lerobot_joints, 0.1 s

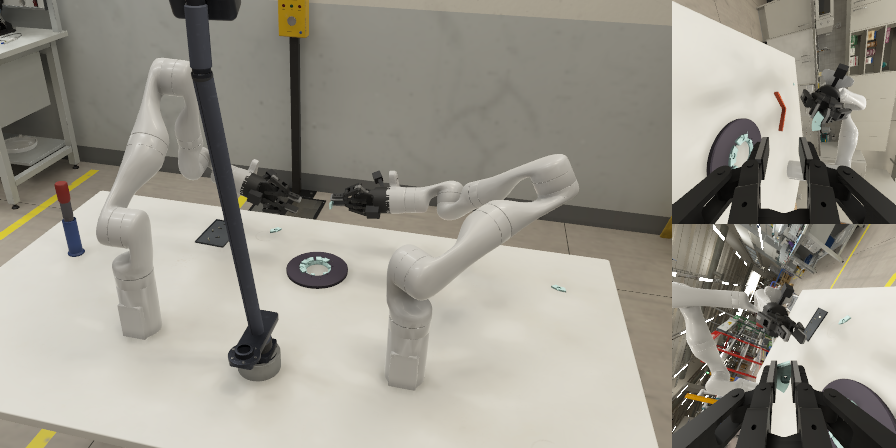R joints -41 76 -61 105 -39 38 70, 504 -68 194, 0 99 -13, 46 -12 -88, 15. L joints -3 53 4 105 -80 80 75, 513 81 160, 0 -96 -29, -14 -29 95, 34. Camera -1002 -411 991, 85 20 -49, 24 -97 2
{"right_j1.pos": -41.2, "right_j2.pos": 76.2, "right_j3.pos": -61.0, "right_j4.pos": 104.9, "right_j5.pos": -38.7, "right_j6.pos": 38.0, "right_j7.pos": 70.0, "right_grip.pos": 18, "left_j1.pos": -3.0, "left_j2.pos": 52.8, "left_j3.pos": 4.4, "left_j4.pos": 104.7, "left_j5.pos": -79.5, "left_j6.pos": 79.8, "left_j7.pos": 75.5, "left_grip.pos": 40}

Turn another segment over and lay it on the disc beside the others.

{"right_j1.pos": -37.4, "right_j2.pos": 64.9, "right_j3.pos": -56.7, "right_j4.pos": 108.9, "right_j5.pos": -37.0, "right_j6.pos": 31.9, "right_j7.pos": 64.7, "right_grip.pos": 11, "left_j1.pos": 1.9, "left_j2.pos": 48.4, "left_j3.pos": 10.5, "left_j4.pos": 100.2, "left_j5.pos": -73.7, "left_j6.pos": 73.2, "left_j7.pos": 72.1, "left_grip.pos": 40}
